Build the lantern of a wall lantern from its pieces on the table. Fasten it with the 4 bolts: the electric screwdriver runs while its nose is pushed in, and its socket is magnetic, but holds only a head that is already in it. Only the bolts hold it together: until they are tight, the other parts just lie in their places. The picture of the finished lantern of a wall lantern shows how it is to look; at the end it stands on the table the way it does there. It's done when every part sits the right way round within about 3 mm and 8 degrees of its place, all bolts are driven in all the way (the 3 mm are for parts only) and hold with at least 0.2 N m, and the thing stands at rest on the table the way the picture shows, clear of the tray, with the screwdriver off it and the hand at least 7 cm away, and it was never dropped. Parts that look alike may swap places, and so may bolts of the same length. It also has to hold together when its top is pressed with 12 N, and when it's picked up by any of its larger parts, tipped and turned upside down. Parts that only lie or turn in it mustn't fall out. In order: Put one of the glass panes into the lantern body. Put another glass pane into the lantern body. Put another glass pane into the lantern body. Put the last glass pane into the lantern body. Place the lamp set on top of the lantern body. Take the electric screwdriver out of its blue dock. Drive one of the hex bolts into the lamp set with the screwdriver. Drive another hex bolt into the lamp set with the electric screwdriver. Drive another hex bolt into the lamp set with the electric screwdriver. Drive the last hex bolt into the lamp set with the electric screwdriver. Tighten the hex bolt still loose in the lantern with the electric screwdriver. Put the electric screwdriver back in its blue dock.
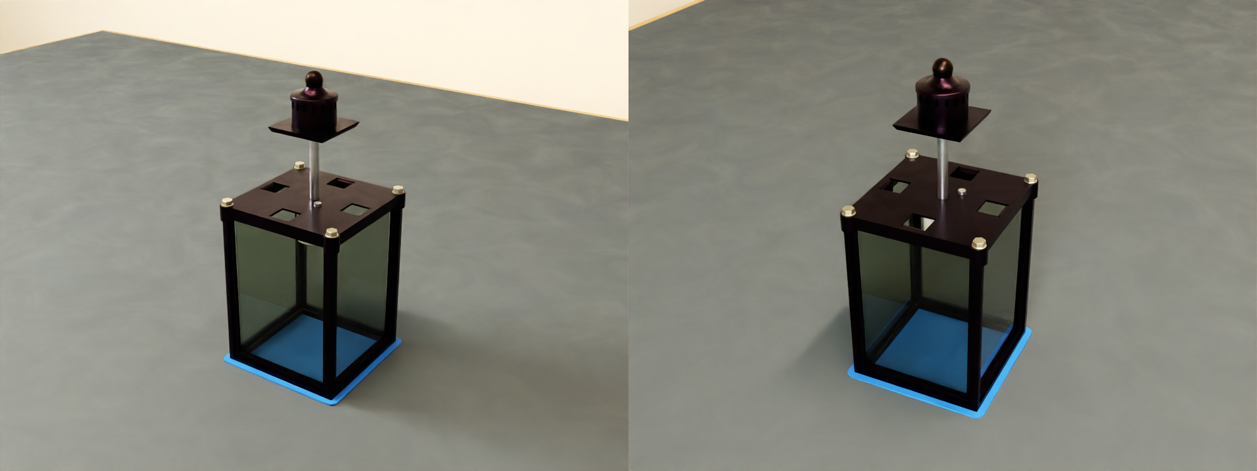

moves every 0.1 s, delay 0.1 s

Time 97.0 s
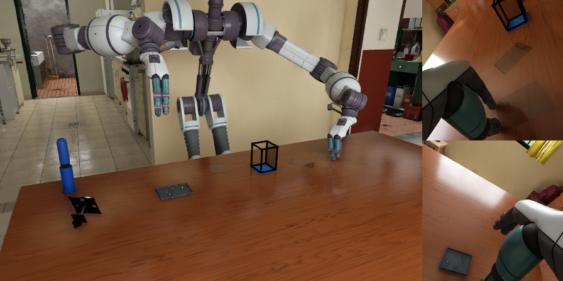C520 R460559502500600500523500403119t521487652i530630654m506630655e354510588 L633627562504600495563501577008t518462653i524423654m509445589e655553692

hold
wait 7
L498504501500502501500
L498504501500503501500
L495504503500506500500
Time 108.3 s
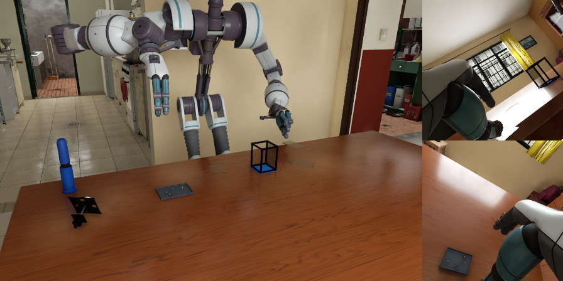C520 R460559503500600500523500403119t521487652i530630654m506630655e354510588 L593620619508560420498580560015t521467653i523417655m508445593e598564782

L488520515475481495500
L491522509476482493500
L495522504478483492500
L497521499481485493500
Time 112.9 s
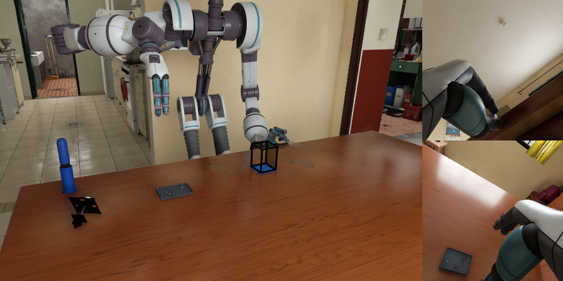C520 R460559502500600500523500403119t521487652i530630654m506630655e354510588 L593633620554500416500600500000t522457653i525432655m508445593e562597759

Lt500496500
L501499500t500499499
L501497500t500495498i501507498m501500499
L501495500t500490496i502513495m501501496
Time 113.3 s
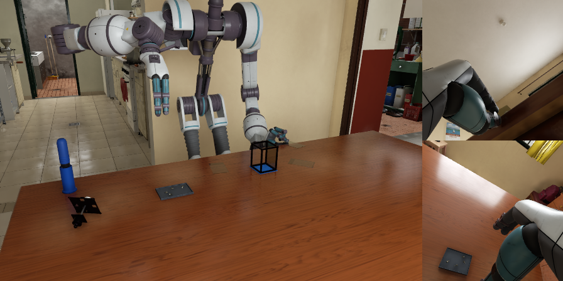C520 R460559502500600500523500403119t521487652i530630654m506630655e354510588 L594632620554500416500600500000t522454653i525434656m508445593e562597759

L500492500t501486495i503515494
L500487500i502513495m500500496
L500482500m500500496
L500479500m500500496
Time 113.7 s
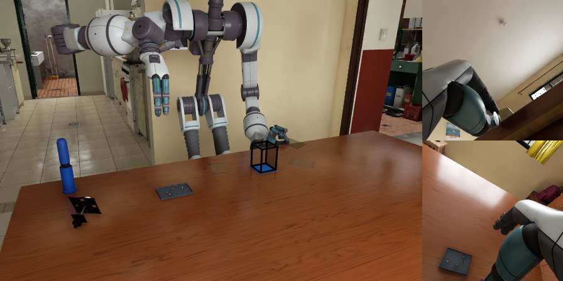C520 R460559502500600500523500403119t521487652i530630654m506630655e354510588 L594630620554500416500600500000t522453652i526437655m509446589e562596761

L500481500t502488496m500500496
L500486500m500500496
L500492500m500500496
Lm500500496
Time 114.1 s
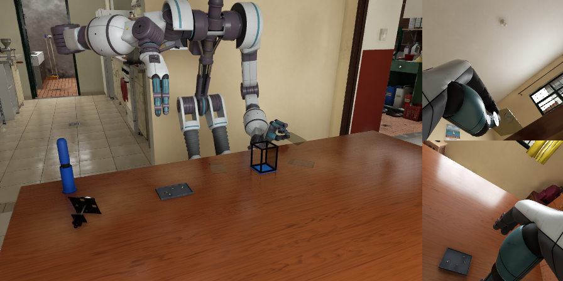C520 R460559502500600500523500403119t521487652i530630654m506630655e354510588 L594622620554500416499600500000t521452652i525436655m509446584e562594764

Lm500499497
hold
Lm500499499
Lm500499499
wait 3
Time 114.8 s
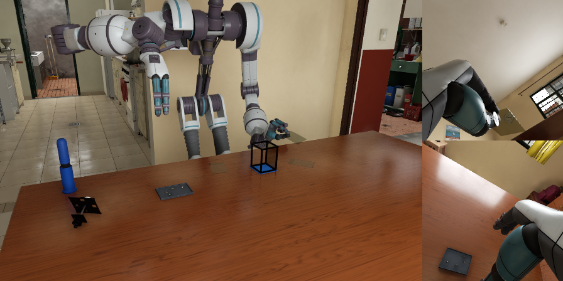C520 R460559502500600500523500403119t521487652i530630654m506630655e354510588 L594621620554500416500600500000t521452652i525436655m509444579e562593764

hold
hold
hold
hold
Lt503488497
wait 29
L499496498501505501500
L498490496503511502500e530488510
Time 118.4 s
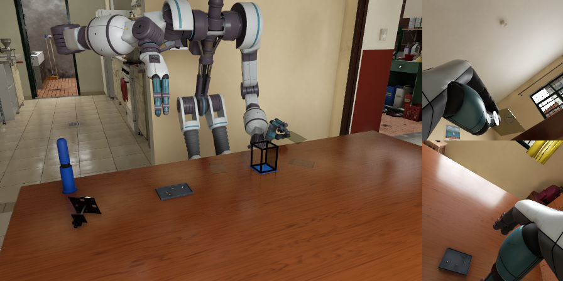C520 R460559502500600500523500403119t521487652i530630654m506630655e354510588 L594621620554500416500600500000t521452653i525436655m509444579e562593764

L498483492506518503500
L497480489508522504500t503488496
L495476483509525504500
L492474477510528503500
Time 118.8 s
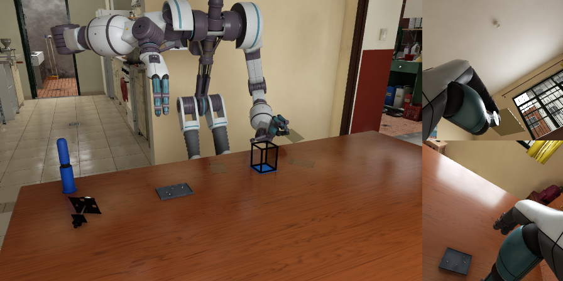C520 R460559502500600500523500403119t521487652i530630654m506630655e354510588 L592616616535508407496600507000t521452653i525436655m509444579e578587769

L490470470511528502500
L488469466512528502500
L486468461512526501500
L485467458512524500500
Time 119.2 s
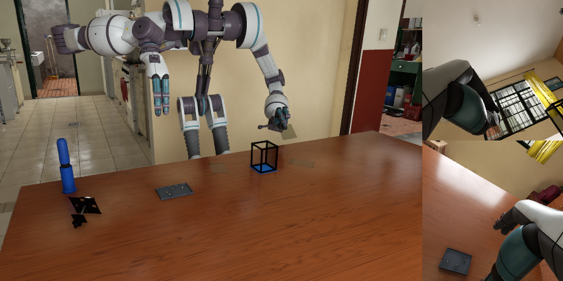C520 R460559502500600500523500403119t521487652i530630654m506630655e354510587 L586605605499523403498597523000t521452653i525436655m509444578e607575765

L484467456512521499500t504489496
L482468455512518498500
L481470455512515498500
L480471455512512497500
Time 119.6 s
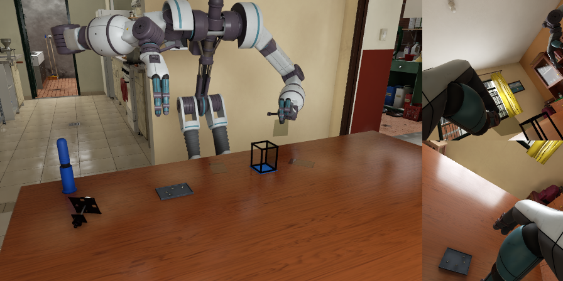C520 R460559502500600500523500403119t521487652i530630654m506630655e354510587 L579594588472539412508592538000t522452653i525436655m509444578e630568749

L480471454512509496500
L479470453512506496500
L478470452512503496500
L476471452513499496500e482537445
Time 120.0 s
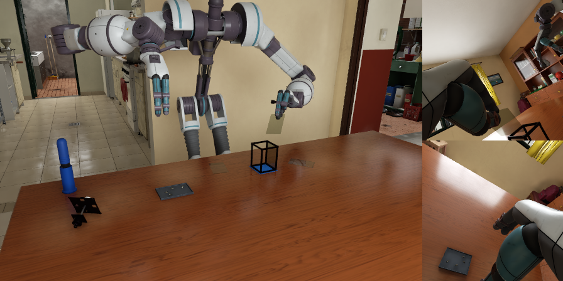C520 R460559502500600500523500403119t521487652i530630654m506630655e354510587 L571583570463554424517584551000t522452653i525436655m509444578e639569728

L475473453514494495500e467548441
L477476454515489495500e458549435
L478479458515484495500e454544430
L480481463516479496500e455534425
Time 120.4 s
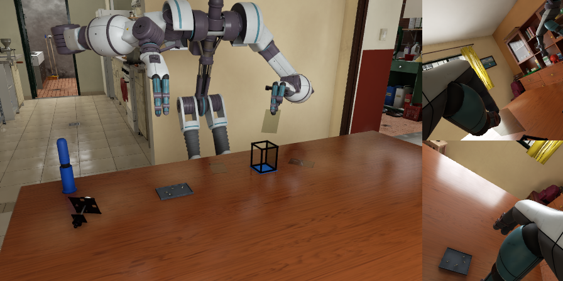C520 R460559502500600500523501403119t521487652i530630654m506630655e354510587 L562574552471570434518571568000t522452653i525436655m509444578e629585705

L483485469516475497500e450529427
L486488475515473498500
L488494482514472499500
L490500487514472500500
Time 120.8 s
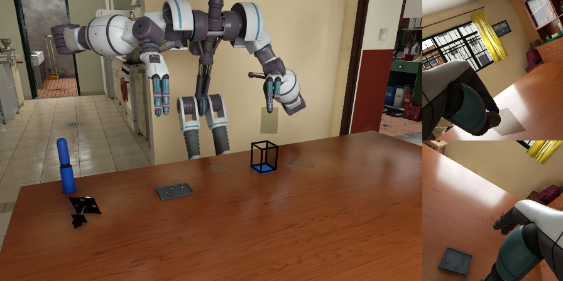C520 R460559502500600500523500403119t521487652i530630654m506630655e354510587 L556569539492583445497555584000t522452653i525436655m509444578e610597677

L493504491513472501500e444510450
L496507494512472502500e464499453
L498509496511474502500e476494460
L500508498509477502500
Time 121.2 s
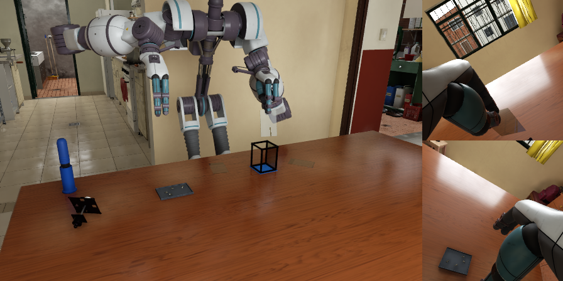C520 R460559502500600500523500403119t521487652i530630654m506630655e354510587 L554571536505591459468540586000t522452653i525437655m509444578e589602658

L500507500507483501500
L499505501505489501500
L499501500503494500500
hold
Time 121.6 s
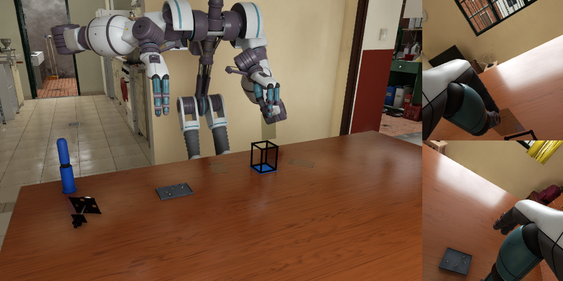C520 R460559502500600500523500403119t521487652i530630654m506630655e354510587 L555574537512595473443529577000t522452653i525437655m509444578e581601649

hold
hold
hold
hold
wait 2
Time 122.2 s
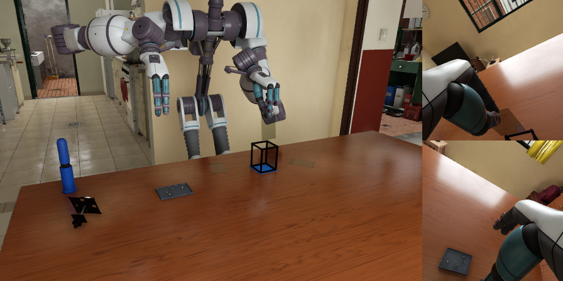C520 R460559502500600500523500403119t521487652i530630654m506630655e354510588 L555574536513596474441528576000t522452653i525437655m509444578e580601648

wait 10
Lt503489497
hold
hold
L500501500
L500502500499500500500
L500503500
L500504500498500500500
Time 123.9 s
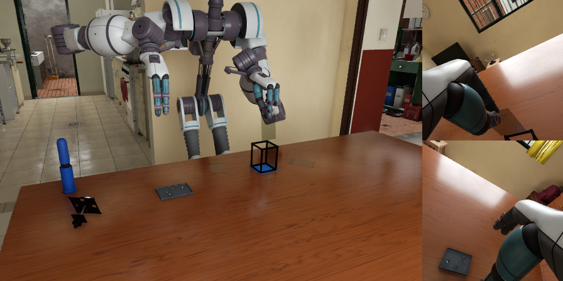C520 R460559502500600500523500403119t521487652i530630654m506630655e354510588 L555575536513596473441529576000t522452653i525437655m509444578e580601648

L500505499498500500500
L500508499498500500500
L501510499498500500500
L501513499e505503510
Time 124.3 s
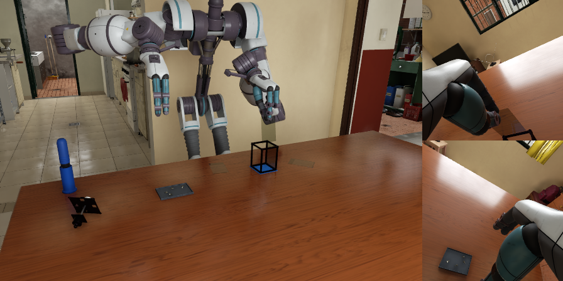C520 R460559502500600500523500403119t521487652i530630654m506630655e354510588 L555577536513595471441531575000t522452653i525437655m509444578e580602651

L501515499
L501518500
L500522500
L500525500
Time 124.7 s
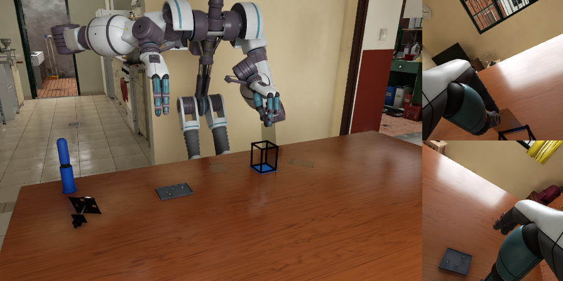C520 R460559502500600500523500403119t521487652i530630654m506630655e354510588 L555583536513595470441531575000t522452653i525437655m509444578e581603655

L499527499e505504514
L500527500e513500512
L500527500
L500524500e506501511
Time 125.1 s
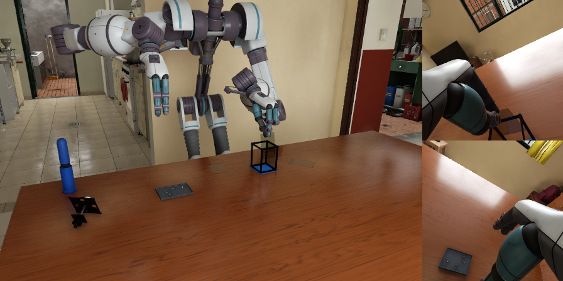C520 R460559502500600500523500403119t521487652i530630654m506630655e354510588 L555594536513595471441531575000t522452653i525437655m509444578e583605660

L500521500
L501515499
L500512499
L500508500
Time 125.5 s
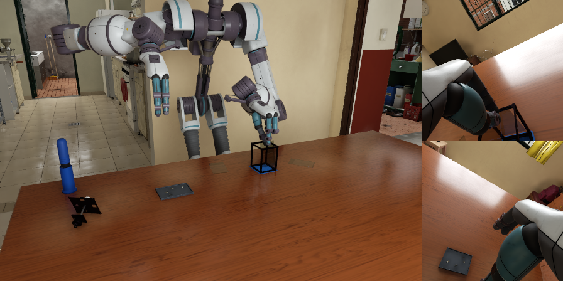C520 R460559502500600500523500403119t521487652i530630654m506630655e354510588 L555602535513595470441531575000t522452653i525437655m509444578e585605664

L500504500
hold
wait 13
L500501500
L500502500
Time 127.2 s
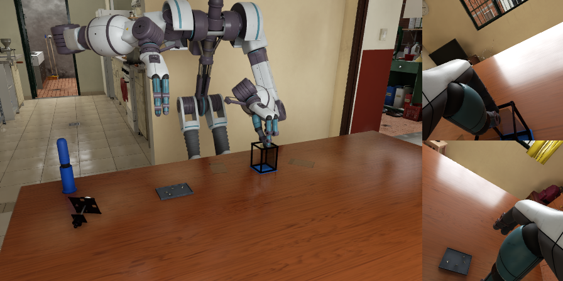C520 R460559502500600500523500403119t521487652i530630654m506630655e354510588 L555604535513595470441531575000t522452653i525437655m509444578e584606665

L500503500
L500503500
L500503500
L500503500
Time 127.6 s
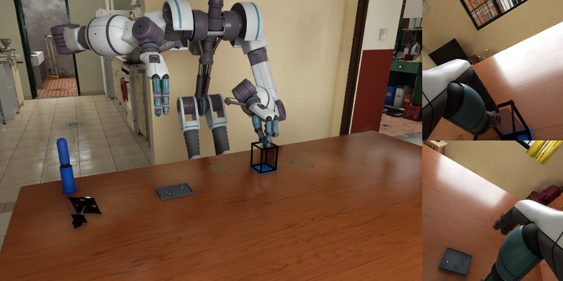C520 R460559502500600500523500403119t521487652i530630654m506630655e354510588 L555605535513595470441531575000t522452653i525437655m509444578e584606665

L500503500
L499503500
L499502500
L500502499
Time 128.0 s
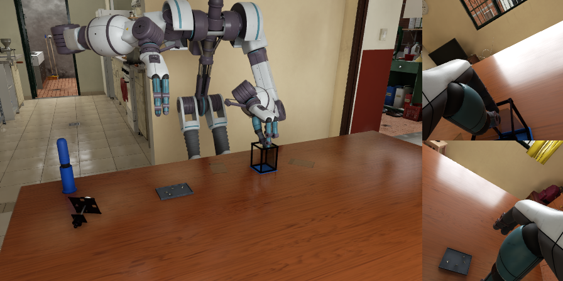C520 R460559502500600500523500403119t521487652i530630654m506630655e354510588 L555606535513595470441531575000t522452653i525437655m509444578e584606666

L501503499
L501503500
L500503501
L500500500
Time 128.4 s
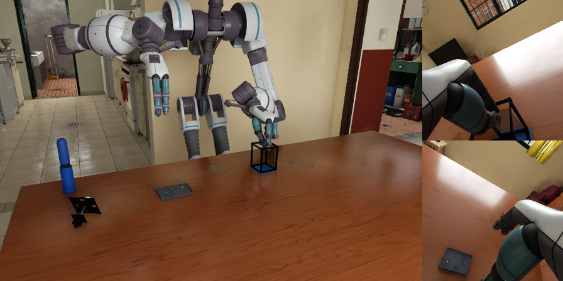C520 R460559502500600500523500403119t521487652i530630654m506630655e354510588 L555607535513595470441531575000t522452653i525437655m509444578e584606666

Li503514495
hold
hold
hold
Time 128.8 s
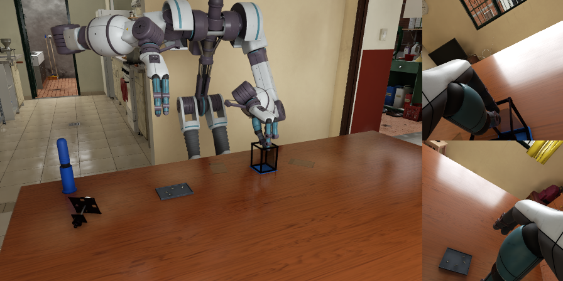C520 R460559502500600500523500403119t521487652i530630654m506630655e354510588 L555607535513595470441531575000t522452653i527437655m509444578e584606666

Lt502488496
hold
hold
hold
hold
hold
hold
hold
hold
hold
hold
Lt503488496
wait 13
Lt503488496
hold
hold
hold
hold
hold
hold
hold
Lt504488496
hold
hold
hold
hold
hold
L500501500499500500500
L500501501496500498500
L500501502494500497500
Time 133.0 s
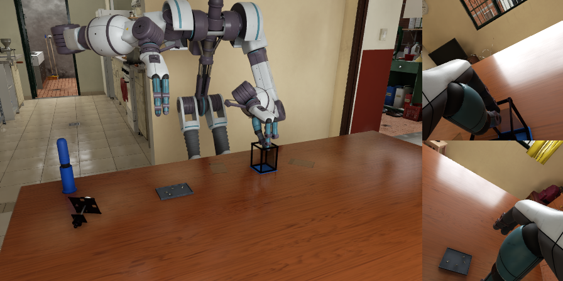C520 R460559502500600500523500403119t521487652i530630654m506630655e354510588 L555607535513595470441532574000t523452653i527437655m509444578e584606666

L499501502493500497500
L499501502492500497500
L499502503493500497500
L499502503495500498500t503492497i500510496
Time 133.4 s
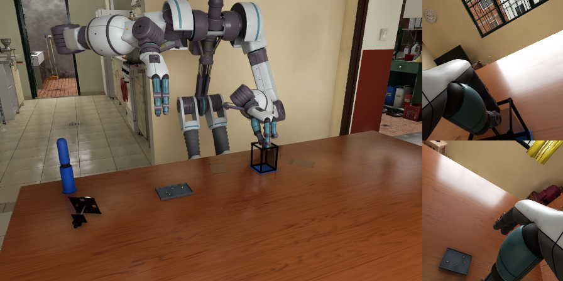C520 R460559502500600500523500403119t521487652i530630654m506630655e354510588 L555607535517591462443541571000t523452653i527437655m509444578e585607670

L499501501497500499500t501498499i500503499
L500501500t500501500i500499500
hold
Li500499500
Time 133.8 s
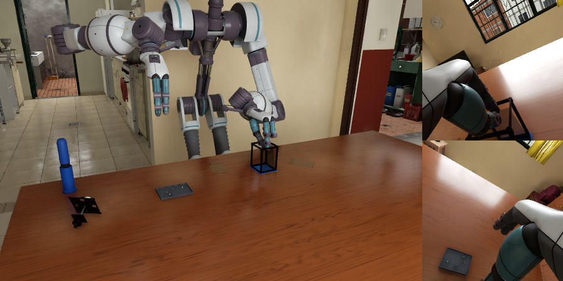C520 R460559502500600500523500403119t521487652i530630654m506630655e354510588 L555607536519589457443545569000t523453653i527436655m509444578e585608673

L500500500t500501500
L500498500t500504500i500497500
L500496499t501505500i501497500
L500494499500501499500t501503500i500498500
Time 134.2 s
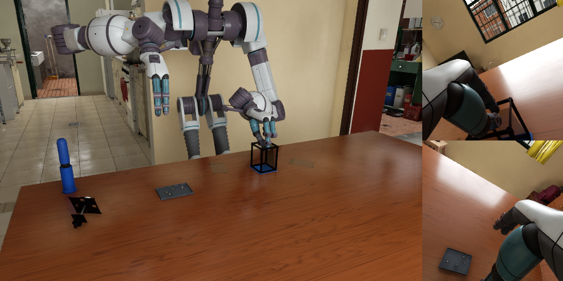C520 R460559502500600500523500403119t521487652i530630654m506630655e354510588 L555607536519589457443545569000t523456653i527434655m509444578e585608673

L501494498500502499500t500504500i499493500m500501506
L502494497500503500500t499502500i499492500m500500507
L504495495500504500500t499505500i497489500m500500507
L504496494500506500500t499508500i496484500m500500507e516494498
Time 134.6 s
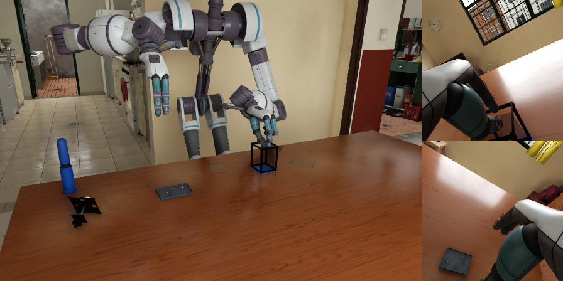C520 R460559502500600500523500403119t521487652i530630654m506630655e354510588 L555604535518588457445545570001t523460653i527432654m509445583e586607672

L505497493500507500500i496481501m500501506
L504499494500507501500t499503500i498496500m500501506
L503500494502508502500t499503500i499499501m500500502
L502500494504509503500t500505500i500500501m500500502
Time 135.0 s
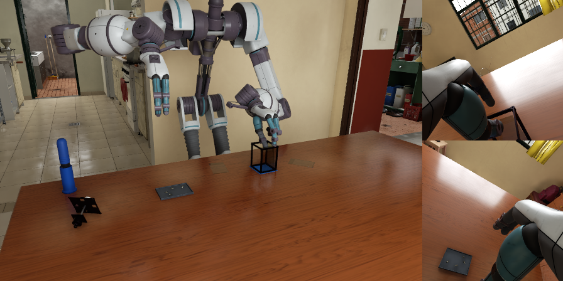C520 R460559502500600500523500403119t521487652i530630654m506630655e354510588 L556603533514588456452545575016t522467653i523415654m509445591e592605672

L503501493507509504500t500504500
L503504493509509505500t500501500
L503508493511507506500
L502510494512504506500e508491484
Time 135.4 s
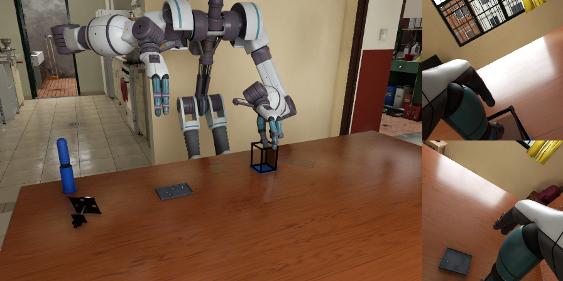C520 R460559502500600500523500403119t521487652i530630654m506630655e354510588 L557605530504593464460535585020t521470653i523415655m509446593e598602669

L502510495511501505500
L503508494508500504500
L502507494505500502500
L502504495502500501500
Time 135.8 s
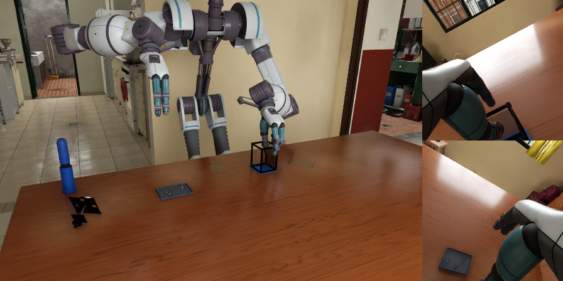C520 R460559502500600500523500403119t521487652i530630654m506630655e354510588 L558609529497597477460520589019t521470653i523415655m509446593e600599663

L501501496
hold
L500499500
L499499503
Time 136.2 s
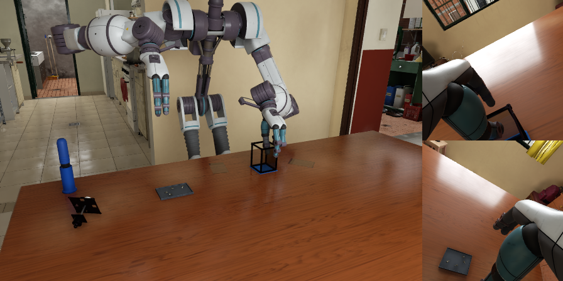C520 R460559502500600500523500403119t521487652i530630654m506630655e354510588 L558609527496597477460519589019t521470653i523415655m509446593e600598661

L499499504
L499500503
hold
hold
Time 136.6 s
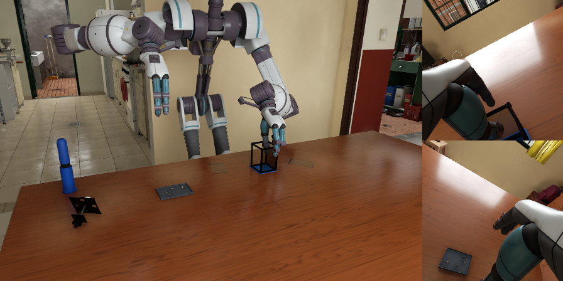C520 R460559502500600500523500403119t521487652i530630654m506630655e354510588 L558609528496597477460519589019t521470653i523415655m509446593e600599662

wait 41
L500498501
L500493502
L500488502
L500482502
